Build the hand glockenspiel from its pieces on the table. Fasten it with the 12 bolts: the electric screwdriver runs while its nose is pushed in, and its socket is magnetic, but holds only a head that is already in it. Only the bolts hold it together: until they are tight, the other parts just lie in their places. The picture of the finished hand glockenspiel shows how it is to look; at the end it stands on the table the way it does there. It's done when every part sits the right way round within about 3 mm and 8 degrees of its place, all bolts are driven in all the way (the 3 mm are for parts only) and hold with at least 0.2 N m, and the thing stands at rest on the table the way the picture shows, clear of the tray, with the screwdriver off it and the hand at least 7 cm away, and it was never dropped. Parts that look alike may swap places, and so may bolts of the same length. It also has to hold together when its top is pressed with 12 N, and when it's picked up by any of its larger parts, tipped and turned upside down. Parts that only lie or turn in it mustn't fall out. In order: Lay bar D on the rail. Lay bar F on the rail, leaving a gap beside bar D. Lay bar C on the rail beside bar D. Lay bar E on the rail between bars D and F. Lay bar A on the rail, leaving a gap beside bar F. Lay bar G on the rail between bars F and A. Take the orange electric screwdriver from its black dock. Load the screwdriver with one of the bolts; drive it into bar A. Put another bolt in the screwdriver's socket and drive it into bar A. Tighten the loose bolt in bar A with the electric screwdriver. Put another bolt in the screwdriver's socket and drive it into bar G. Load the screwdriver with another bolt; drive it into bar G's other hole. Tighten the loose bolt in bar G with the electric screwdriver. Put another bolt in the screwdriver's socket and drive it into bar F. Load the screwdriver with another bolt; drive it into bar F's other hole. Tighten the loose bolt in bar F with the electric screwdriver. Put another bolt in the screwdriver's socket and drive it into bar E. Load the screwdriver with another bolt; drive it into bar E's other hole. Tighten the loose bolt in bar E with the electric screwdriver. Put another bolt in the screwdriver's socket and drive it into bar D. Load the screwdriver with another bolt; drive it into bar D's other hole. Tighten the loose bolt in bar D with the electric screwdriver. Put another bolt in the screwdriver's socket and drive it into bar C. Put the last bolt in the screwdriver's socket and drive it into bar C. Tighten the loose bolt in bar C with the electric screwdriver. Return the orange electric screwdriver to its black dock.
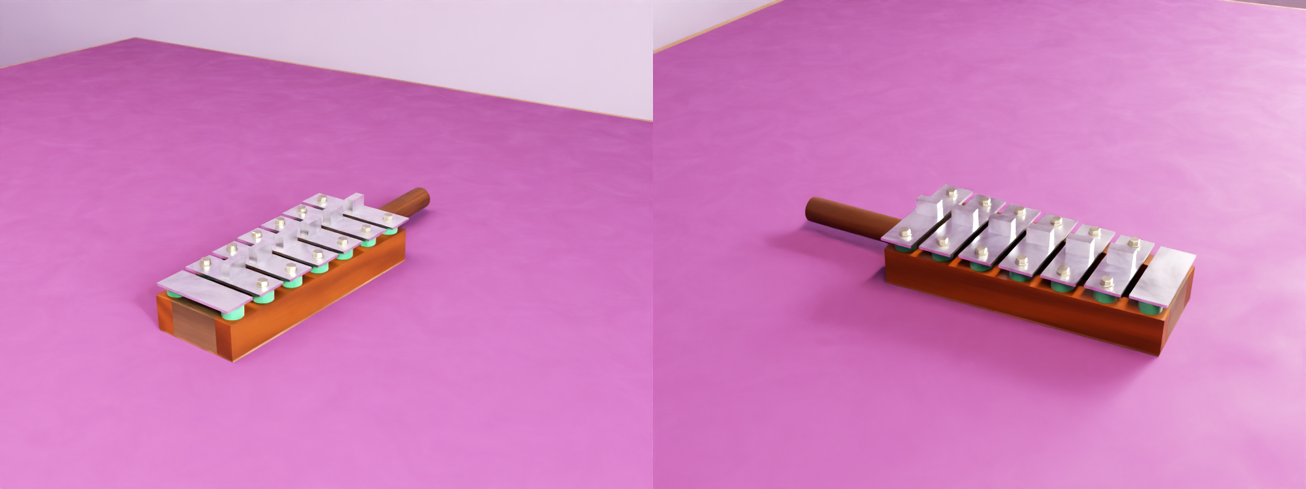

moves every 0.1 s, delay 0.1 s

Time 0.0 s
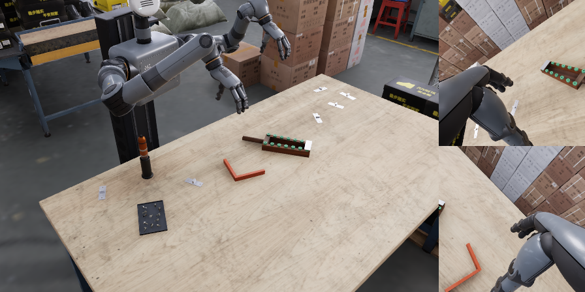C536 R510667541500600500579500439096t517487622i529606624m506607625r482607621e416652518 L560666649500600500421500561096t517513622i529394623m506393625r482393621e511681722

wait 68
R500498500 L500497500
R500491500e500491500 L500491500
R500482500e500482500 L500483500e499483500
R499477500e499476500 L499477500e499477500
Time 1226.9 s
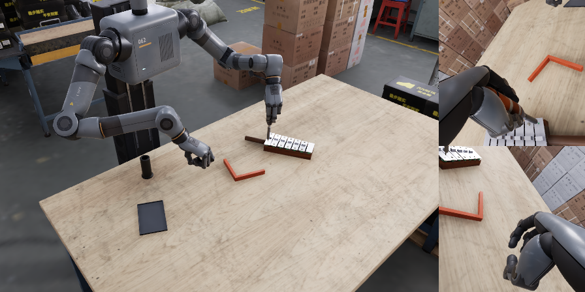C536 R481717510499600500598501480003t517533607i525560609m506544575r487541567e368679518 L551707578500600503493497600020t517473623i525437625m506435625r486457556e507682674

L500503500i500515495
L500502500i500515495
Li500515495
L500500500i500515495
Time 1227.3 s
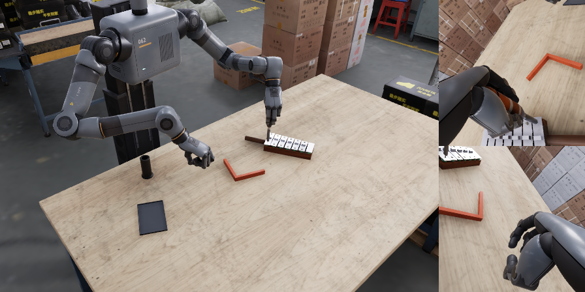C536 R481717510499600500598501480003t517533607i525560609m506544575r487541567e368679518 L551709578500600503493497600020t517473623i525437625m506435625r486457556e507682674

Li500515495
Li500515495
Li500515495
L500500500i500515495
Li500515495
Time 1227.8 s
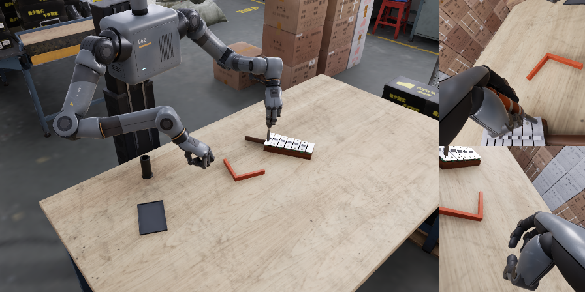C536 R481717510499600500598501480003t517533607i525560609m506544575r487541567e368679518 L551710578500600503493497600020t517473623i525437625m506435625r486457556e507682674

L500500501i500515495
Li500515495
L499501501i500515495
L498500501i500515495
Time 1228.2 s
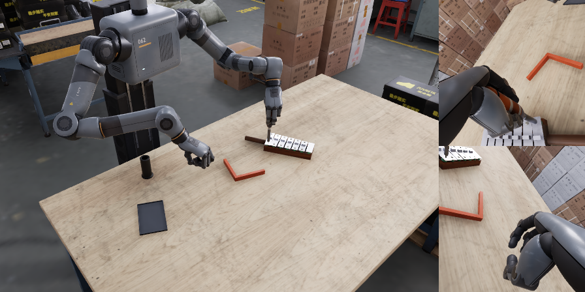C536 R481717510499600500598501480003t517533607i525560609m506544575r487541567e368678518 L551709578500600502493498600020t517473623i525437625m506435624r486457556e507682674

L498500500i500515495m500518492
L499500499i500515495
L500500498i500515495
L502499499i500515495
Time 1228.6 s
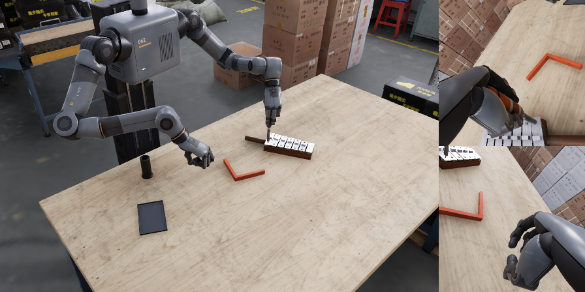C536 R481717510499600500598501480003t517533607i525560609m506544575r487541567e368679518 L551709578500600503493497600020t517473623i525437625m506435625r486457556e507682674

Li500515495
L501500501i500515495
L500499502i500515495
Li500515495
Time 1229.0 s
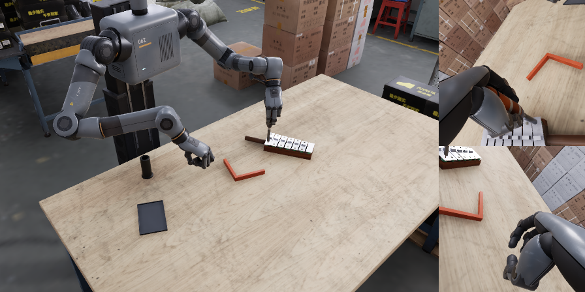C536 R481717510499600500598501480003t517533607i525560609m506544575r487541567e368679518 L551709578499600503493497600020t517473623i525437625m506435625r486457556e507682674

L499499500i500515495
Li500515495
Li500515495
Li500515495
Li500515495
Li500515495
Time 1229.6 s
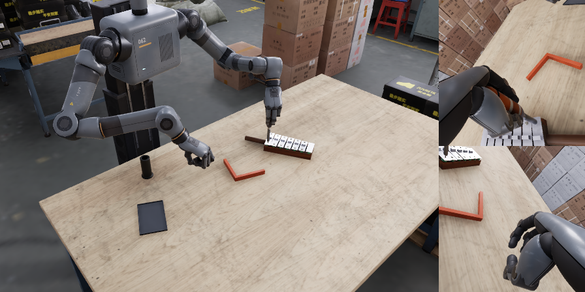C536 R481717510499600500598501480003t517533607i525560609m506544575r487541567e368679518 L551709578500600503493497600020t517473623i525437625m506435625r486457556e507682674

Li500515495
Li500515495
Li500515495e516477515
Li500515495
Li500515495
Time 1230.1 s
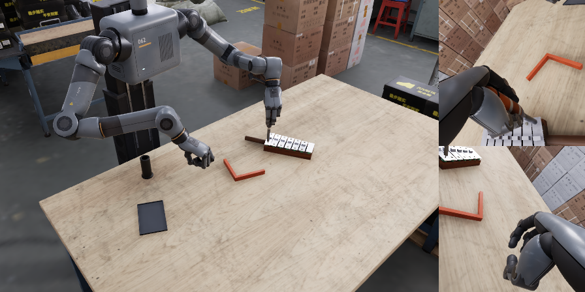C536 R481717510499600500598501480003t517533607i525560609m506544575r487541567e368678518 L551709578500600503493497600020t517473623i525437625m506435625r486457556e511676678

Li500515495
Li500515495
L499499499i500515495
L498499500i500515495
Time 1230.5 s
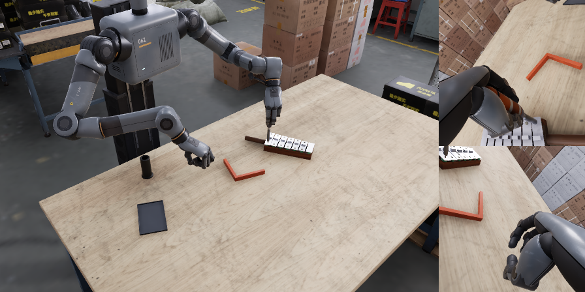C536 R481717510499600500598501480003t517533607i525560609m506544575r487541567e368678518 L551709578500600503493497600020t517473623i525437625m506435625r486457556e511676678

L498498501i500515495
L499499501i500515495
L500500500i500515495
L500501500i500515495
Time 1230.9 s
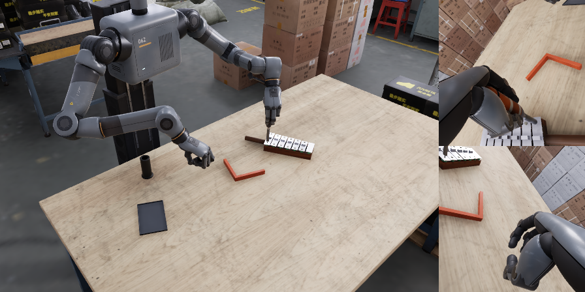C536 R481717510499600500598501480003t517533607i525560609m506544575r487541567e368678518 L550709578500600503493497600020t517473623i525437625m506435625r486457556e511676679

L500501500i500515495
L500501500i500515495
L499501500i500515495
Li500515495
